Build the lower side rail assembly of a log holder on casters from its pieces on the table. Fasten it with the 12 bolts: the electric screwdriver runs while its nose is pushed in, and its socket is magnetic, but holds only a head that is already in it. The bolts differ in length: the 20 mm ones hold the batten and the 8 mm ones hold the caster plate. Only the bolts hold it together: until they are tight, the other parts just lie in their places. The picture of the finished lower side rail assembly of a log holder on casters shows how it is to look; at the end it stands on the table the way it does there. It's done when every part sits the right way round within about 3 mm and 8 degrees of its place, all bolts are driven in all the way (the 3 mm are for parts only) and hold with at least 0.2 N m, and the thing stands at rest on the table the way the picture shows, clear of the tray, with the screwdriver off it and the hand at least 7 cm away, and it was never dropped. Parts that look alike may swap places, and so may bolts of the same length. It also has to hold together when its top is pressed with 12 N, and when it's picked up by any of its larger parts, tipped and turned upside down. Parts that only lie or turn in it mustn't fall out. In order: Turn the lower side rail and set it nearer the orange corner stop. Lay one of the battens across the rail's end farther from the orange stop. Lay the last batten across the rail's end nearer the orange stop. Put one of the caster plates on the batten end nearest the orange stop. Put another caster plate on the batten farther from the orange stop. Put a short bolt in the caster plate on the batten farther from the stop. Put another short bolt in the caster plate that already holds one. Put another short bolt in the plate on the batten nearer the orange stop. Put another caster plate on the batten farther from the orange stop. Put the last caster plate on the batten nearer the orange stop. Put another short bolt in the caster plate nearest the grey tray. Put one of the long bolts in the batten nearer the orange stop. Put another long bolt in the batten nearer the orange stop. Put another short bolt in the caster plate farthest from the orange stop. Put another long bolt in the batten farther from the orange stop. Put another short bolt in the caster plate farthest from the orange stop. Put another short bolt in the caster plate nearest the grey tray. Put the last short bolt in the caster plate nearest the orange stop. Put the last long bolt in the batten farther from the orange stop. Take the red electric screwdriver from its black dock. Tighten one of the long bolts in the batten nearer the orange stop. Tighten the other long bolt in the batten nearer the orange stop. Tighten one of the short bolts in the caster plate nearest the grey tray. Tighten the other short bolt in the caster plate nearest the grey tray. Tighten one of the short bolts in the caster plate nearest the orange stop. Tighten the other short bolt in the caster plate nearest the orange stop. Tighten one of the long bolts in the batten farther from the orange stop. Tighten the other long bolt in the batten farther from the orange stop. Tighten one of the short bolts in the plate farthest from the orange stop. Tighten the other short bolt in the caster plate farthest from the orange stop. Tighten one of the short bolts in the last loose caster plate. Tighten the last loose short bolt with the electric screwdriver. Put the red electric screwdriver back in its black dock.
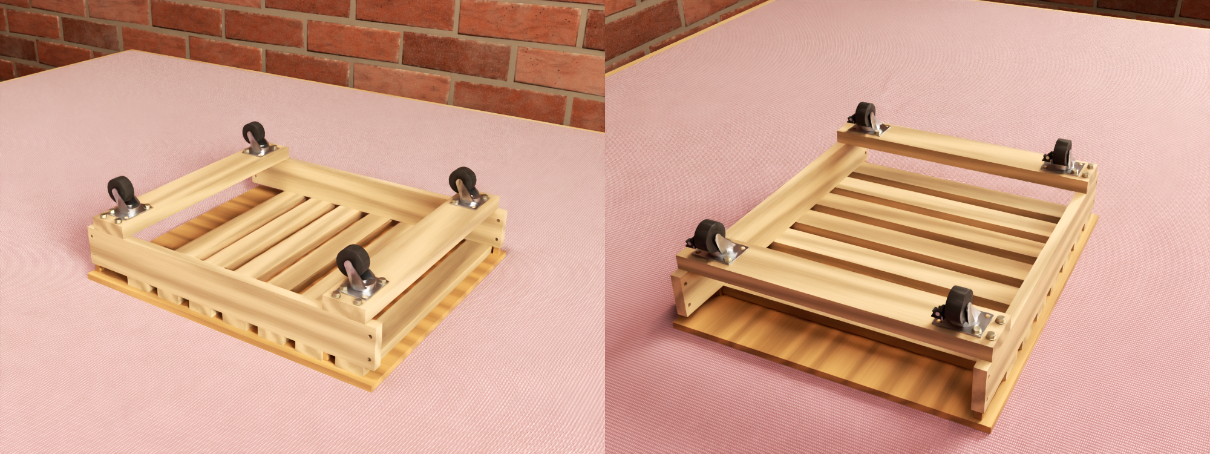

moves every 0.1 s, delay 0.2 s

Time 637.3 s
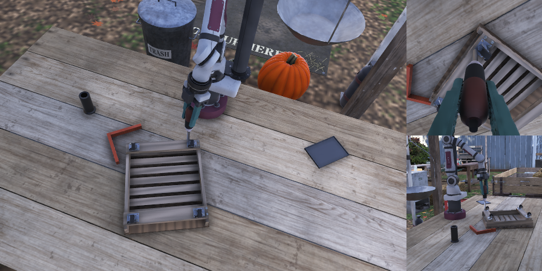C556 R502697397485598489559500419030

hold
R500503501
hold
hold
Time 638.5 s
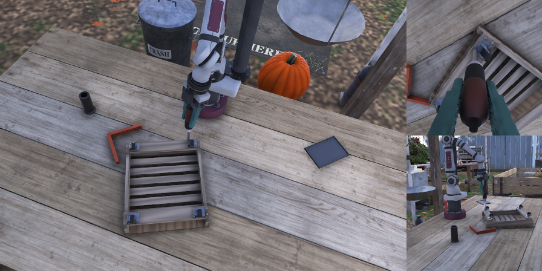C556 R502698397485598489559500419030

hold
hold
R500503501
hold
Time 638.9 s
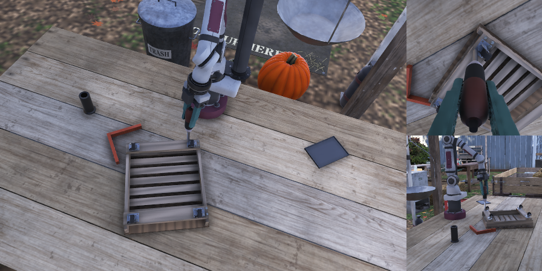C556 R502698396485598489559500419030

hold
hold
R500504500
hold
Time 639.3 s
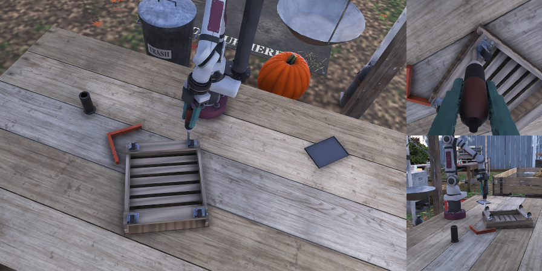C556 R502698397485598489559500419030

hold
hold
hold
hold
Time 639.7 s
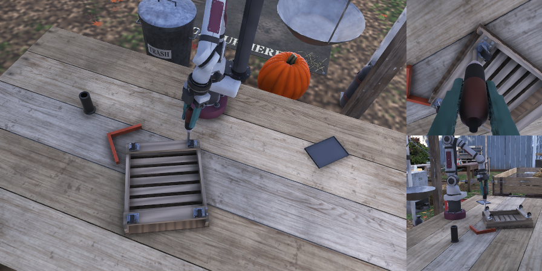C556 R502699396485598489559500419030

hold
hold
hold
hold
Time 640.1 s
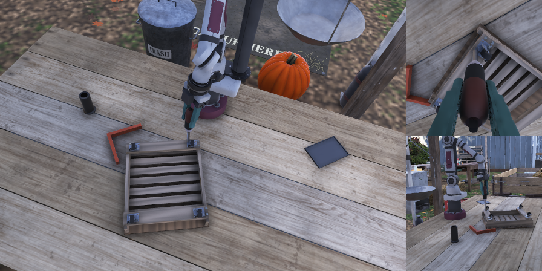C556 R502699396485598489559500419030

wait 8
R500502500
R500499500
R500495500
R499490500
R493484499500499499500
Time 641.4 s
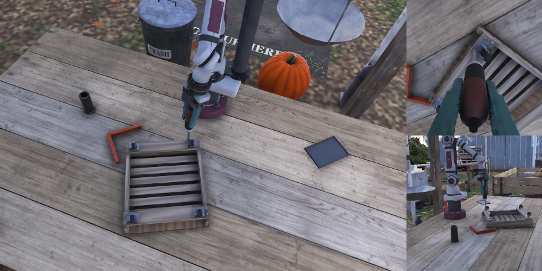C556 R502698396485598489559500419030

R486481497500498499500
R476483495501497500500
R467487493501496501500
R458493492500496501500
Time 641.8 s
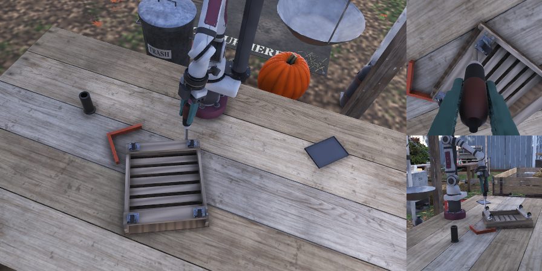C556 R499692396487598489560499420030

R451497492500495502500
R449499491500494502500
R449499491500494502500
R456499492500495502500
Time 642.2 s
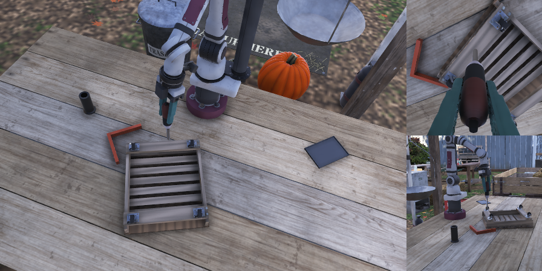C556 R482689392488599489566500425030

R464500493499496502500
R475499495499497501500
R484498497
R492499498
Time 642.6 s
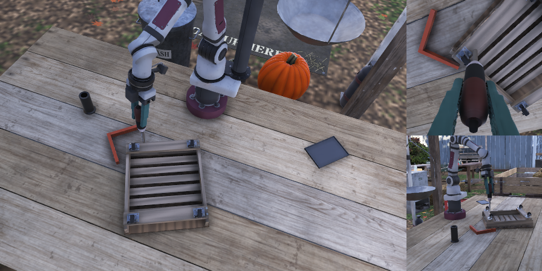C556 R463689388488598487571500430030

hold
hold
hold
hold
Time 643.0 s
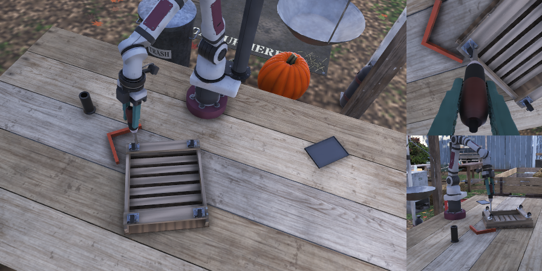C556 R459689387488598487572500431030

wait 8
R500502500
R501506500
R501510500
R501511501
R500510501
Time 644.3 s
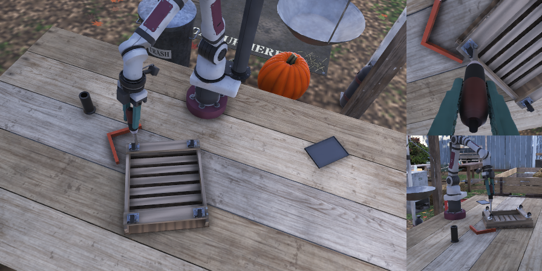C556 R459690387487598487572500431030

R500508500
R500506500
R500504500
R500503500
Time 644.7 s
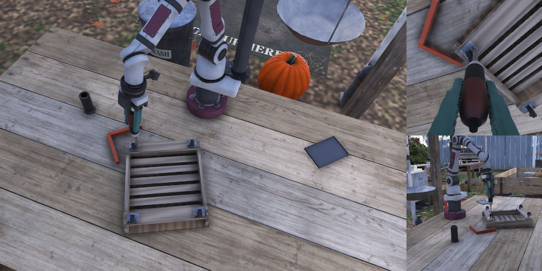C556 R459695387488598487572500431030

R500503500
R500503500
R501504501
R501505501
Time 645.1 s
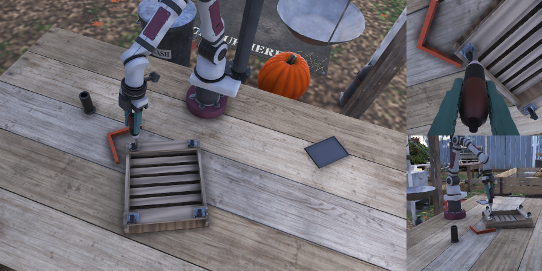C556 R459696387487598487572500431030

R500506500
R500506500
R500504500
hold
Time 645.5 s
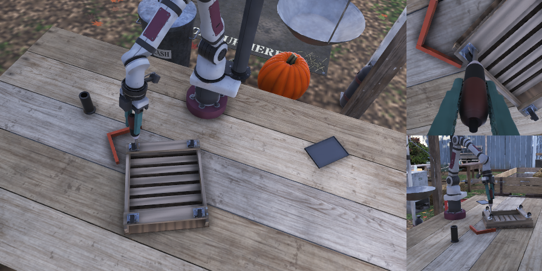C556 R459697387487598487572500431030

hold
R500504501
hold
hold
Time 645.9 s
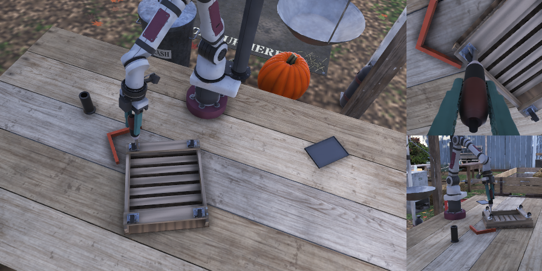C556 R459698387488598487572500431030

hold
hold
hold
hold
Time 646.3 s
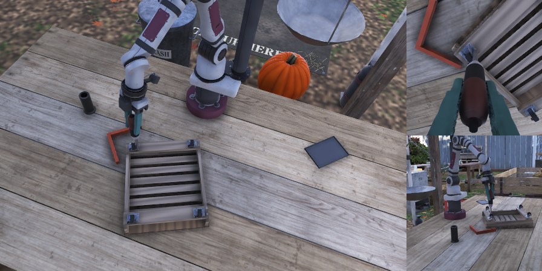C556 R459698387488598487572500431030

hold
hold
R501504500
hold
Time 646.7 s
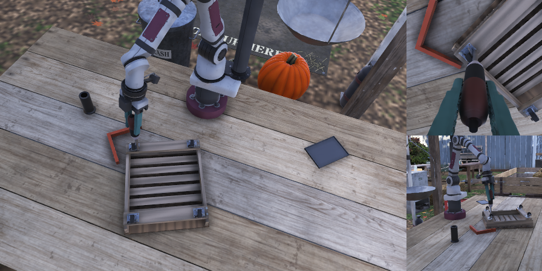C556 R459698387488598487572500431030

hold
hold
hold
hold
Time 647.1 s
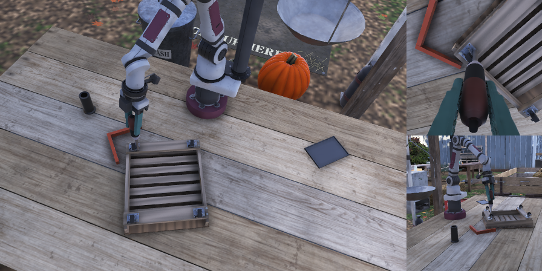C556 R459698387487598487572500431030

hold
hold
hold
hold
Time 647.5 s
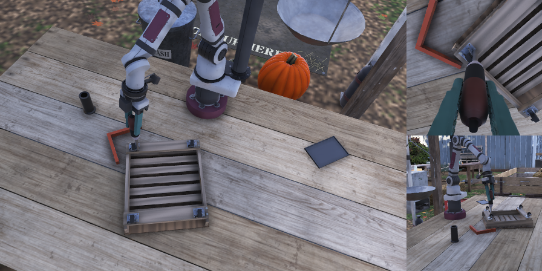C556 R459698387487598487572500431030

R500504500
hold
R500503501
hold
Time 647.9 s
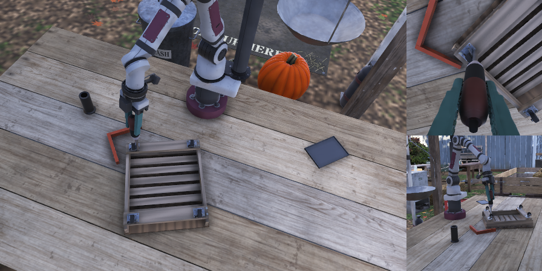C556 R459699387487598487573500431030

hold
hold
hold
hold
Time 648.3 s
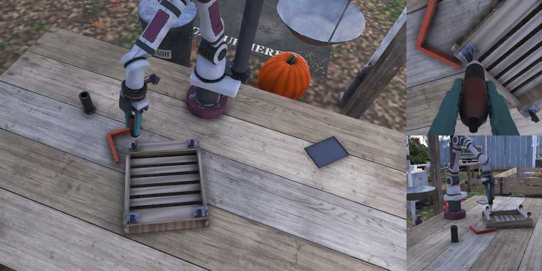C556 R459699387488598487572500431030

hold
hold
hold
hold
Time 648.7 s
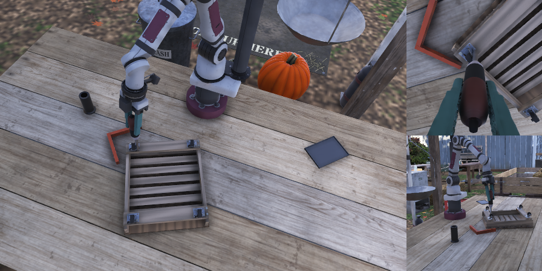C556 R459699387488598487572500431030

hold
hold
hold
hold
